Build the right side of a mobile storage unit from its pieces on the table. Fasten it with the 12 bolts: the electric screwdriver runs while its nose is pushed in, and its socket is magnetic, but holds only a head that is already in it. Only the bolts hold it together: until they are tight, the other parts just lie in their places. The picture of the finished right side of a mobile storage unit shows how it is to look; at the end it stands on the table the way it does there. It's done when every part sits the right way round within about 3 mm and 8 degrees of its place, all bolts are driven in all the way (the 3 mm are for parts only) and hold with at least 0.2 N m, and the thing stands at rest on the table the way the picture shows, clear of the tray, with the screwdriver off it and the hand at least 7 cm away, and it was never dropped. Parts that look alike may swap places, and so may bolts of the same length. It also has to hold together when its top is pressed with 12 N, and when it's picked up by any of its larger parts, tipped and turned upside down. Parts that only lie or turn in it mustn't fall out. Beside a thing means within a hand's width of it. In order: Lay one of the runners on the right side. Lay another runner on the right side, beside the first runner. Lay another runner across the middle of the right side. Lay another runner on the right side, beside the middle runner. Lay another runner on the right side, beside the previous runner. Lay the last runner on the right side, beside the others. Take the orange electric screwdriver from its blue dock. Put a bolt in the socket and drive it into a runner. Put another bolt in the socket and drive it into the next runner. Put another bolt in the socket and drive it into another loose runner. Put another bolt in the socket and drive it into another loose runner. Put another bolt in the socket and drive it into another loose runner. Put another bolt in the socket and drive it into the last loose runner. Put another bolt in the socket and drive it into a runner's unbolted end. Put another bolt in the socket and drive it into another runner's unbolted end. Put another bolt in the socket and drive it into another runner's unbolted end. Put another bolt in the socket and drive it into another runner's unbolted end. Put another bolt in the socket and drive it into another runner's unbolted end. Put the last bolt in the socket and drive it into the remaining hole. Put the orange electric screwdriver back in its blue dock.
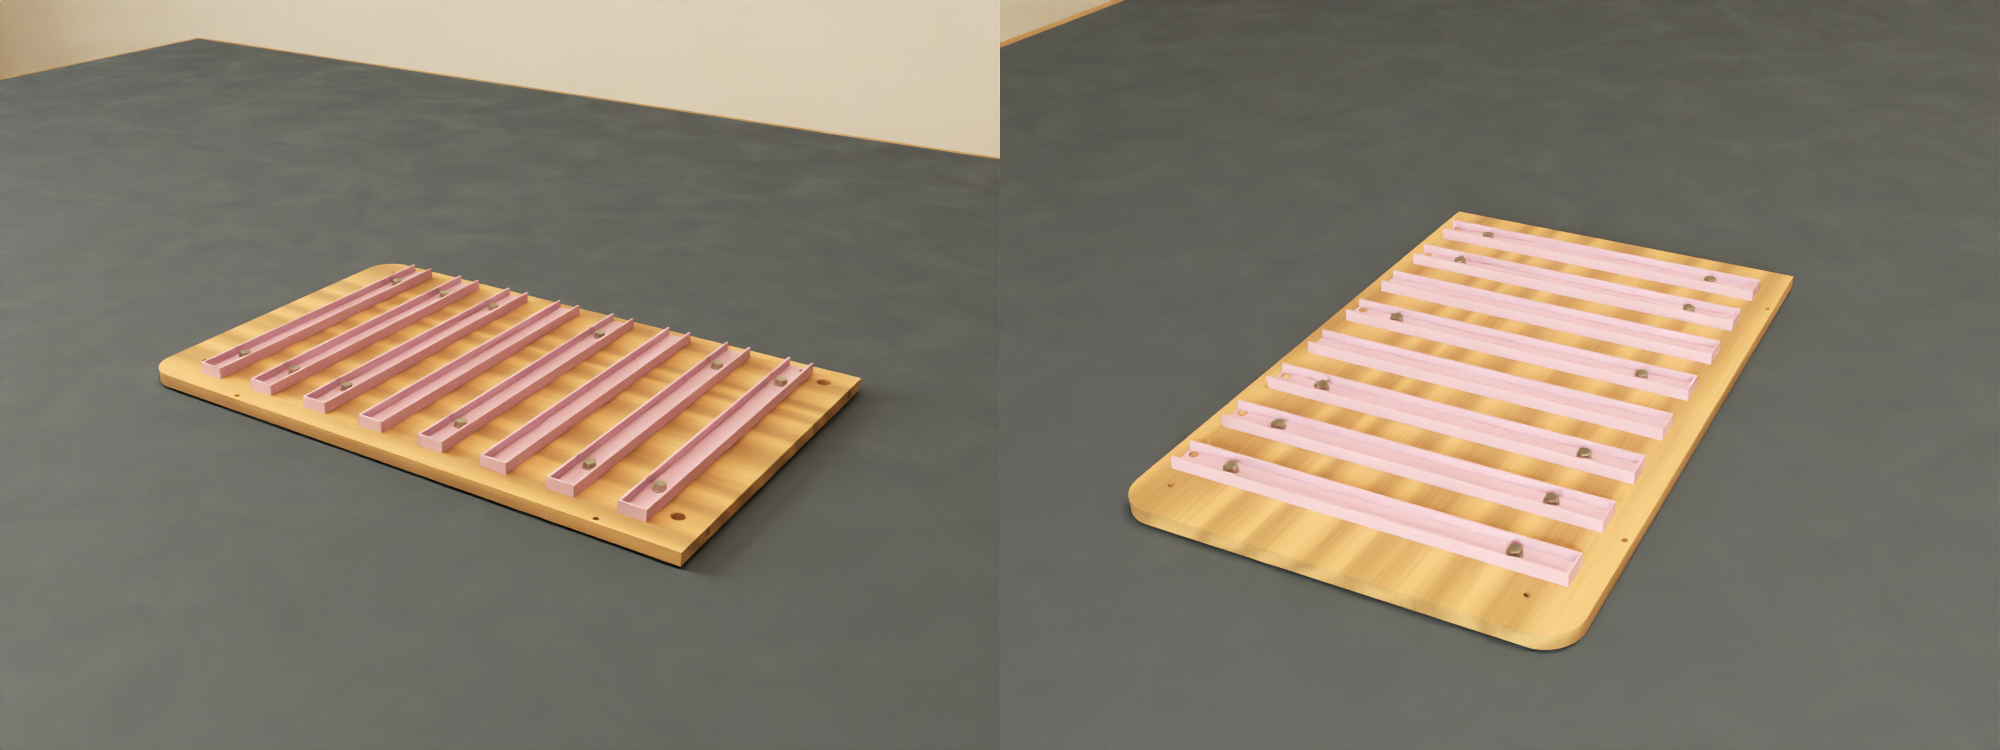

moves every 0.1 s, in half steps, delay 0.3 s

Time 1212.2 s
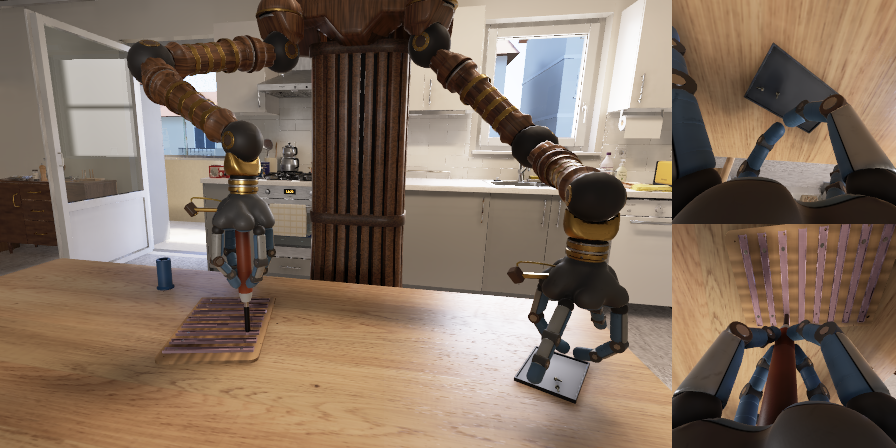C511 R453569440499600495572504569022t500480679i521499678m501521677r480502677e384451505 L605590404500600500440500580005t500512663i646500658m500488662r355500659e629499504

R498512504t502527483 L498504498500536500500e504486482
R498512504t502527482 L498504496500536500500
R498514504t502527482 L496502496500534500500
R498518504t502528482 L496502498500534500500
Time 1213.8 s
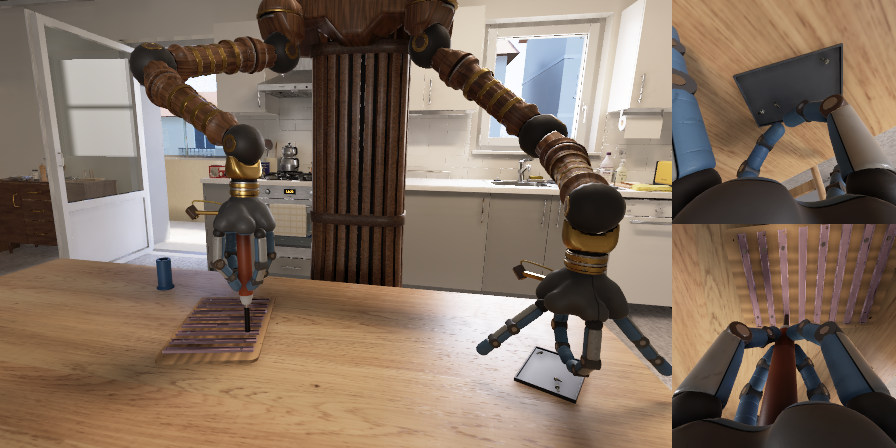C511 R453571440498600494572505569021t500480679i521498678m502521677r480502677e384452505 L604594402500600500519500598005t500512663i646500658m500488662r355500659e630493498

R497546510i459502470
R497548510
R497550510
hold
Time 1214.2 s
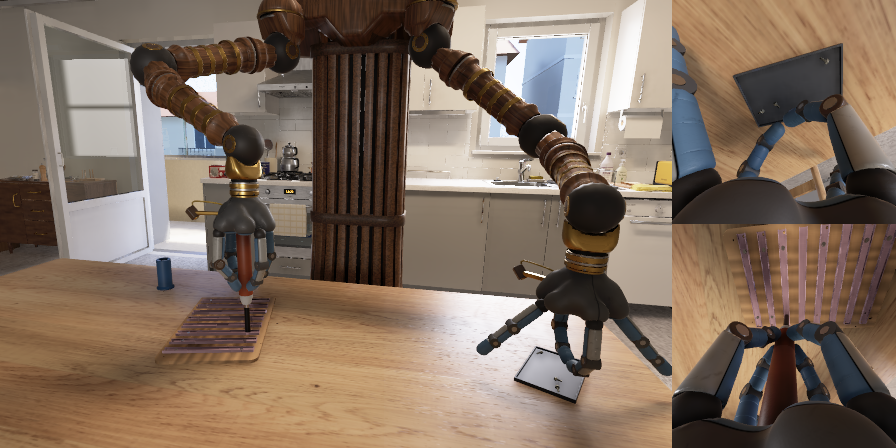C511 R453571441499600494572505569021t500480678i520498678m502521677r480502677e384453505 L604594402500600500519500598005t500512663i646500658m500488662r355500659e630493498

hold
hold
R495550512
hold
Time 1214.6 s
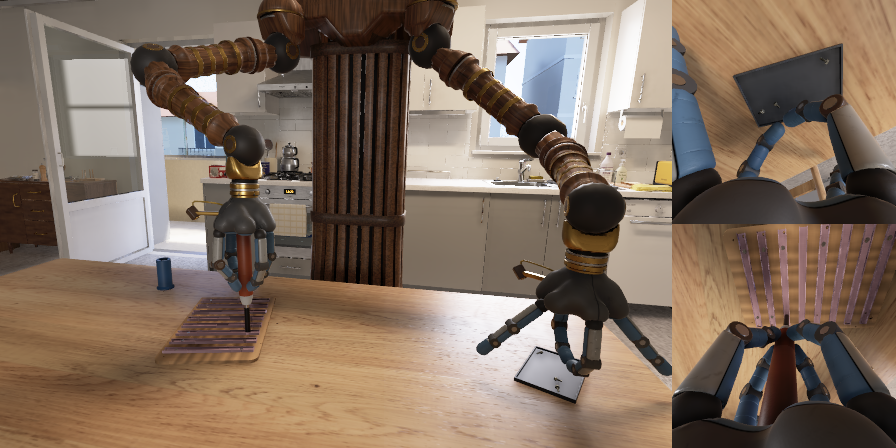C511 R453571441498600494572505569021t500480678i520498678m502521677r480502677e384453505 L604594402500600500519500598005t500512663i646500658m500488662r355500659e630493497

hold
R497550510
hold
R497550510
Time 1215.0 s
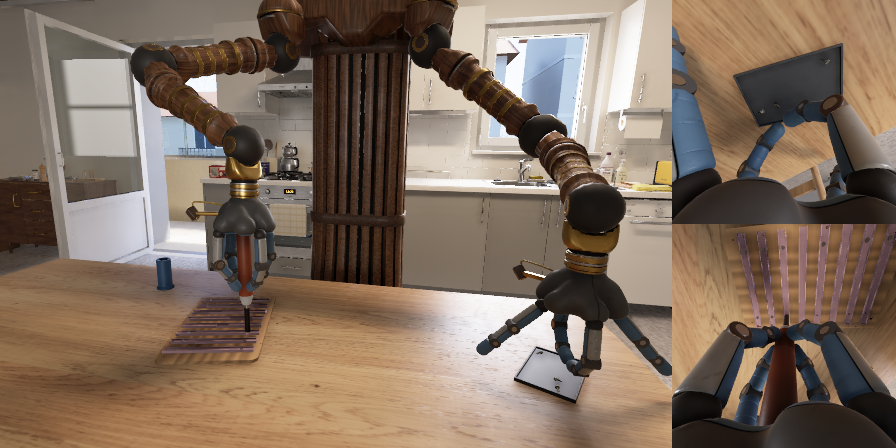C511 R453571441499600494572505569021t500480678i520498678m502521677r480502677e384453505 L604594402500600500519500598005t500512663i646500658m500488662r355500659e630493497

hold
hold
R495550512
hold
